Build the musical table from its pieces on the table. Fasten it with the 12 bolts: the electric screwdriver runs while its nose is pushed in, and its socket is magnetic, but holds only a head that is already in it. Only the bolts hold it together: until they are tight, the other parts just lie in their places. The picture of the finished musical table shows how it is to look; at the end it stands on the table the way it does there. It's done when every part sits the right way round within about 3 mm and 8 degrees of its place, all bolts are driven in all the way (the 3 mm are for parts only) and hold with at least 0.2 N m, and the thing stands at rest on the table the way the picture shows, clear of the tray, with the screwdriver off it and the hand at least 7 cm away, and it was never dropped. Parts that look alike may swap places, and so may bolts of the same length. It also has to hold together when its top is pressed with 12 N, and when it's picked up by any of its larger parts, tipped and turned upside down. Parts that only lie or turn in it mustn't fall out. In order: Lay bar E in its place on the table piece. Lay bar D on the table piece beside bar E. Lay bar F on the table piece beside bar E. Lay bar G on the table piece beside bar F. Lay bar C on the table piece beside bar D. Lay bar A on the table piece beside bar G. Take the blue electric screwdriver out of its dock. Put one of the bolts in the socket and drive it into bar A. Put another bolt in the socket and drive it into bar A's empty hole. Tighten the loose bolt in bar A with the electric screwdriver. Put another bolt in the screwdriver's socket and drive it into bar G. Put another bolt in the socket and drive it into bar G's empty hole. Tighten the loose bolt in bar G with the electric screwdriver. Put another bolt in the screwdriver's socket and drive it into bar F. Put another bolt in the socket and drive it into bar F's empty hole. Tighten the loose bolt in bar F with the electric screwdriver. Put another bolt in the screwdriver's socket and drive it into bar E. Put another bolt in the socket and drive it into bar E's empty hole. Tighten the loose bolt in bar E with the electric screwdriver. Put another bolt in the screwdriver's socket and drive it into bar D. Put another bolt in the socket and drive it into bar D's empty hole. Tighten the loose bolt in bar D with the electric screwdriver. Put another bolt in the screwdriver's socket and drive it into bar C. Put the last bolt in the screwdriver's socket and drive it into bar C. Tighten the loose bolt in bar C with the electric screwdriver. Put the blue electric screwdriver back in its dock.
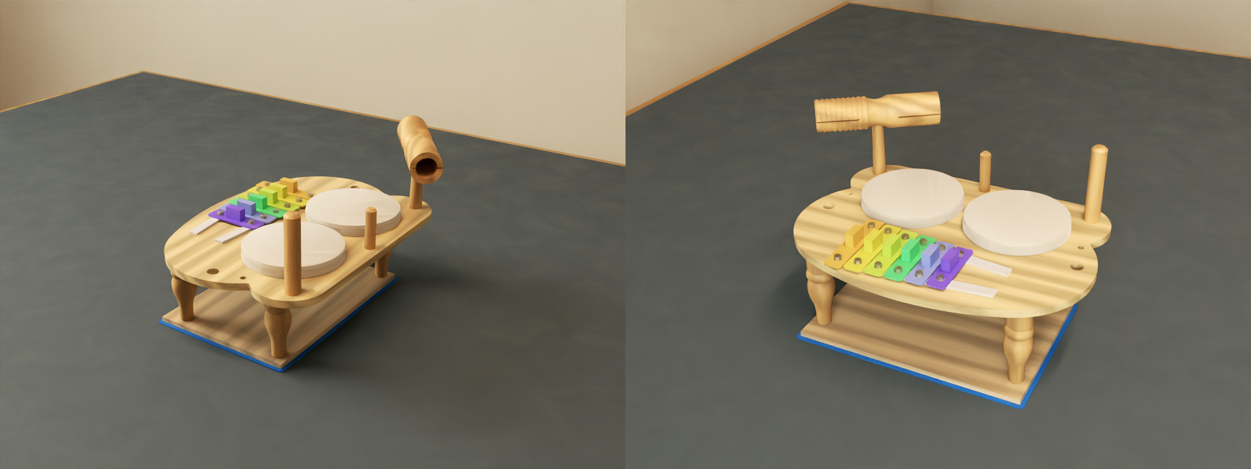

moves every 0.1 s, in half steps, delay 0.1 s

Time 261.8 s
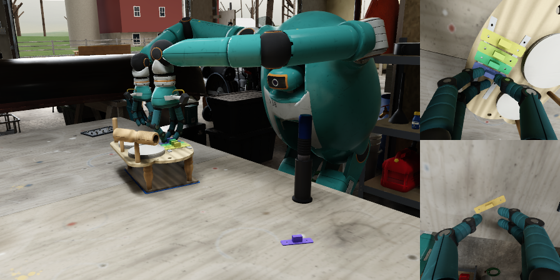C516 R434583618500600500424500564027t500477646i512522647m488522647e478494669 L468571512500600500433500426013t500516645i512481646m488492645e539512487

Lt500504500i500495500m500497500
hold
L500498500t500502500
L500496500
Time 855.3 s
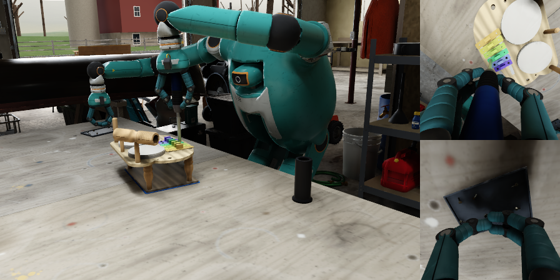C516 R384592639500600500584500554000t500495628i512505630m488505630e442534687 L476547510505600502401505515017t500518645i512482646m488485647e544502489

R509482492495490497500 L500486500
R524474475488474492500 L500468500503500504500
R539470458481456487500e500504498 L501454504505500505500e510468498
R551474447475442485500 L497462515507500507500e510464500
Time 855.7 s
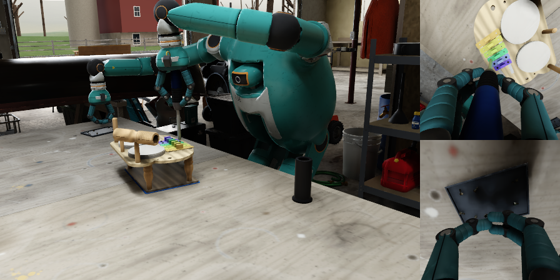C516 R388587635504600494575501566000t500495628i512505630m488505630e441533688 L476543511504600503401503515017t500518645i512482646m488485647e545498489

R558480442468436484500 L491474526510500508500
R557482440463434487500 L483484540510500510500
R555484440459434490500 L482494553512500510500
R555482440456436494500 L483494556512500510500
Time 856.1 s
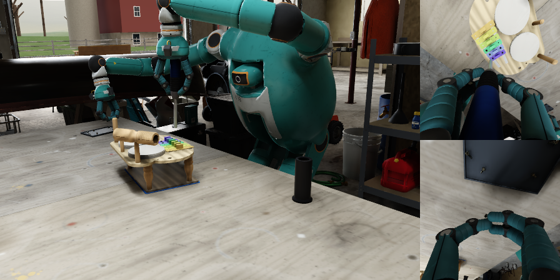C516 R402582620524593474531518593000t500495628i512505630m488505630e442536687 L473538519497599512401495515017t500518645i512482646m488485647e544496490

R557482440455438497500 L483496556510500510500
R555482440451442500500e509538486 L483496556510500510500
R553478440447444502500 L482496554512500510500
R554478444446446507500 L480496553512500510500
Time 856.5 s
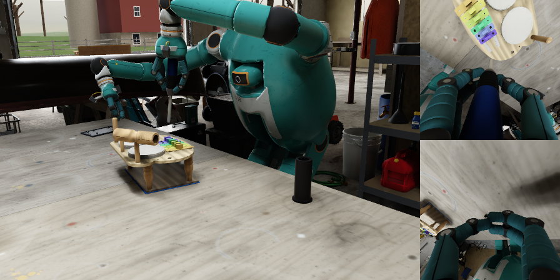C516 R415577606540580456489552585000t500495628i512505630m488505630e444543684 L469537532489597520402486514017t500518645i512482646m488485647e542498491

R555478446445448509500 L478496553510500510500
R556480444441452512500 L476492554510500510500
R556482442440456514500 L476492556512500510500
R558482442438458514500 L479496557512500510500
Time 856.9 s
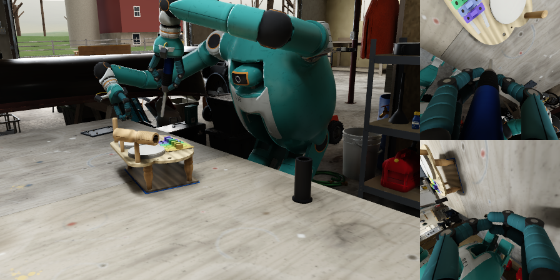C516 R427572593553562442457578546000t500495628i512505630m488505630e447553680 L464536544482594528403478512017t500518645i512482646m488485647e538500493

R558482442436462517500e528560464 L481498557510500510500
R558480442434466519500 L480496553510500510500e485504509
R558482442436472519500 L481498551510500510500
R551488447446480517500 L485502540508500509500
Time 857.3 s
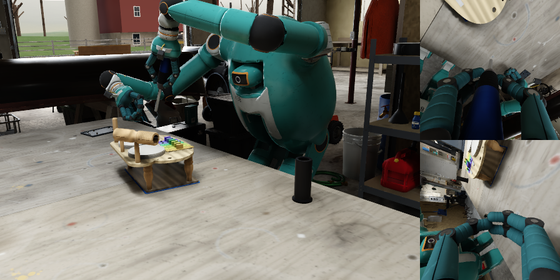C516 R439568582561542433442581498000t500495628i512504630m488505630e453565672 L460536555476591534405471510017t500518645i512482646m488485647e534502496

R542496455460486512500 L491508526505500505500
R534504465479492506500 L494510513
R525508473 L497510505
R515508481498500500500
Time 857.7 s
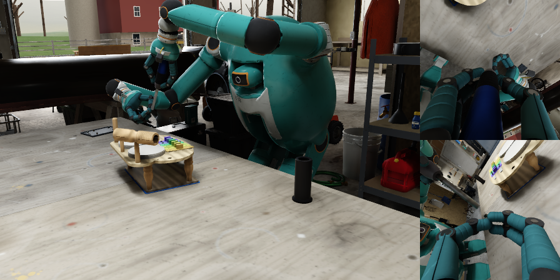C516 R448567572565531430437573474000t500495628i512504630m488505630e458571666 L458538560473589537406468510017t500518645i512482646m488485647e533504497

R508506490 L500502500
hold
R502500500
L502500500
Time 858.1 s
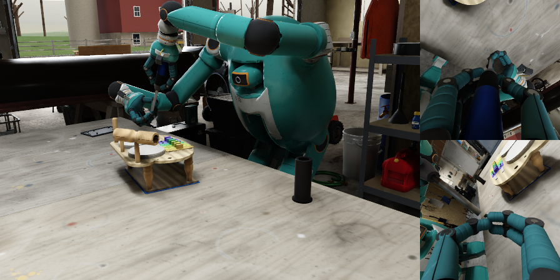C516 R449568570565530430437573473000t500495628i512504630m488505630e458571666 L458538560473589537406468510017t500518645i512482646m488485647e532504497

hold
hold
hold
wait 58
L498500500500496500500
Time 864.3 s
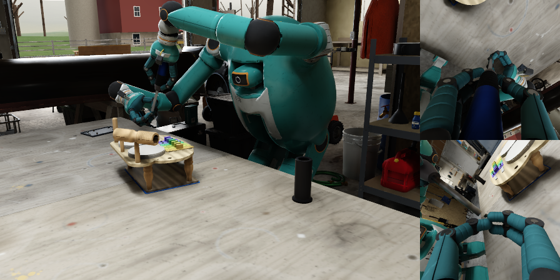C516 R449568570565530430437573473000t500495628i512504630m488505630e458571666 L458538560473589537406468510017t500518645i512482646m488485647e533504496

L496502501505484495500
L496506501510472490500
L496506501512468487500
L498504500512468487500
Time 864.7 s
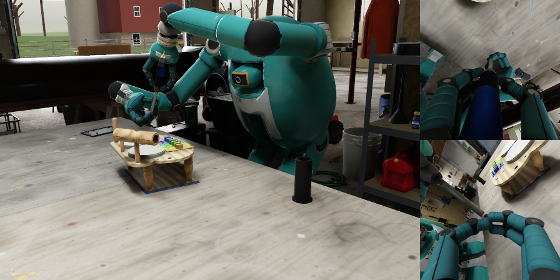C516 R449568570565530430437573473000t500495628i512504630m488505630e458571666 L457539560472588538404475488017t500518645i512482646m488485647e533505496

L498502502512466487500
L500504500512466487500
L500504500512468487500
L502504500514468487500
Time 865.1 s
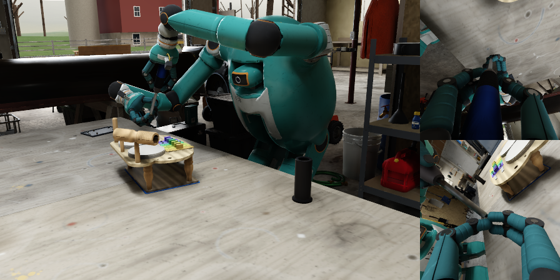C516 R449568570565530430437573473000t500495628i512505630m488505630e458571666 L457540560471588538408485465017t500518645i512482646m488485647e533505496

L502506498514468487500
Ri500498499 L504504497510470488500
L504502497505482493500
L502502500
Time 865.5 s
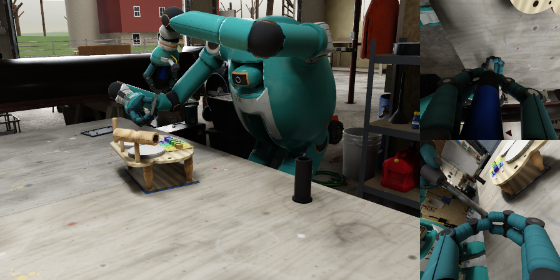C516 R449568570565530430437573473000t500495628i512505630m488505630e458571666 L457541560470587539416495446017t500518645i512482646m488485647e535505495

L502502502
L501500504
L499500504
Rt500501500 L497498505
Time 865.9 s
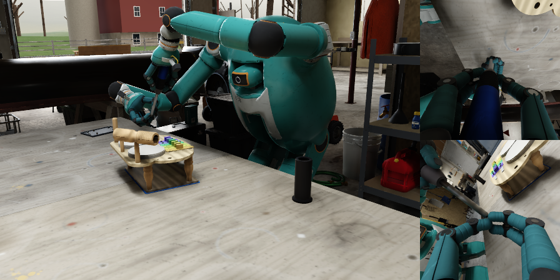C516 R449568570565530430437573473000t500495628i512505630m488505630e458572666 L457541560470587539416495446017t500518645i512482646m488485647e535505495

L496498501
L496500499
L497500496502500500500
L499502496
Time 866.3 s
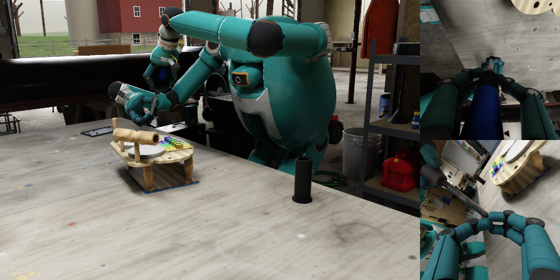C516 R449568570565530430437573473000t500495628i512506630m488505630e458571666 L457541560470587539416496446017t500518645i512482646m488485647e534505495

L504502497
L506502501
L505500503
L503500505i500527487
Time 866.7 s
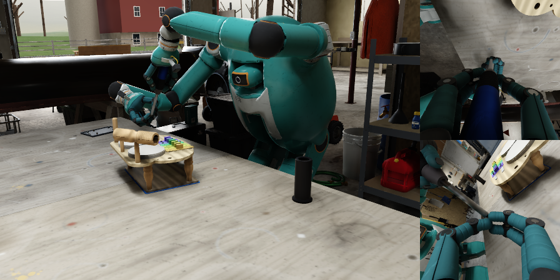C516 R449568570565530430437573473000t500495629i512506630m488505630e458572666 L457541560470587539416495446017t500518645i512482646m488485647e535505495

L499498506
L497498505m500516493
L495498503
L496500499500504500500
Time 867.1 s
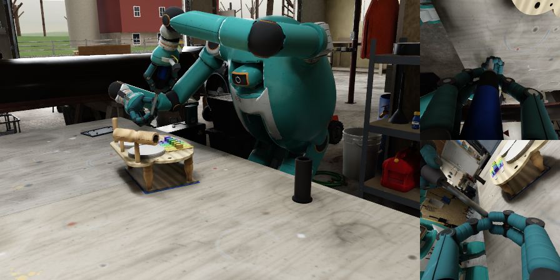C516 R449568570565530430437573473000t500495629i512506630m488505630e458571666 L457541560470587539416495446017t500518645i512482646m488485647e534505495

Ri500497499 L498500498495516505500
L500500500490528510500
L502500502488534513500
L502500502489534514500
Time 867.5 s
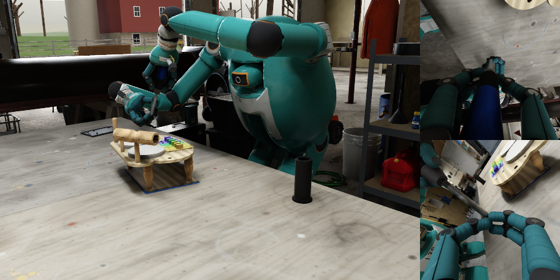C516 R449568570565530430437573473000t500495629i512505631m488505630e458571666 L457541560472588538407485465017t500518645i512482646m488485647e534505496

L500500502488532513500
Ri500497498 L500500502488532513500
L500498502488534513500
Ri500498499 L500500502488534513500
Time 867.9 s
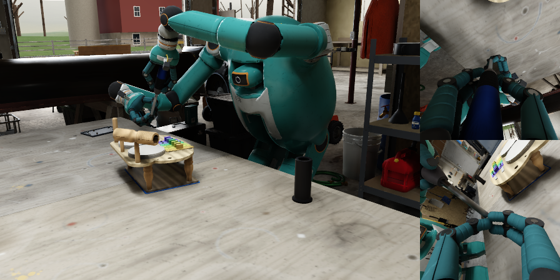C516 R449568570565530430437573473000t500495629i512505630m488505630e458572666 L457541560472588538404475488017t500518645i512482646m488485647e533506496

L500500502488534513500
L500500502488532513500
L500500502488532513500
L500500502488534513500
